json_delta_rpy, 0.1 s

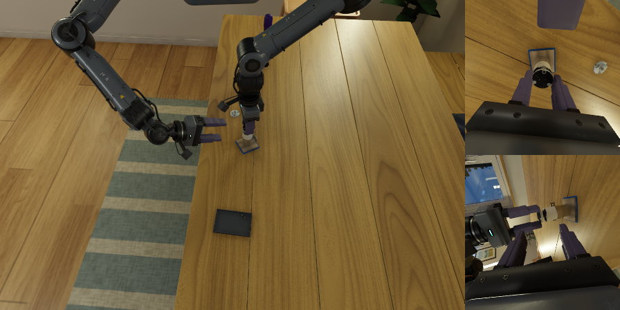R 439 -32 117, -24 92 -30, 13 -28 -95, 60. L 416 67 105, 0 1 -100, -99 -14 0, 36. Base. Camera 1112 -26 918, -58 3 -81, 6 100 0

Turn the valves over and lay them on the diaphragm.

{"right": {"position": {"x": 0.0, "y": 0.0, "z": -3.0}}, "left": {"position": {"x": 0.0, "y": 0.0, "z": -3.0}, "grip": 0.32}}
